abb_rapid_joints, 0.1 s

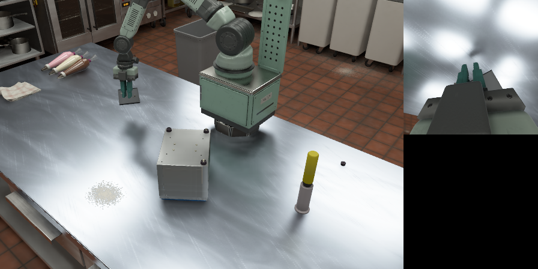R joints 79 50 20 109 -16 25 -82, 236 -423 91, 13 8 -99, 51 -86 0, 14. Camera 1136 790 892, -62 -54 -57, -66 75 0
MoveAbsJ [78.5,50.5,20.0,108.5,-16.2,24.8,-81.7], vmax, fine, tool0;
g_MoveTo 14.4;

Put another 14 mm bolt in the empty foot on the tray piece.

MoveAbsJ [86.7,53.8,21.5,105.6,-14.6,25.2,-84.8], vmax, fine, tool0;
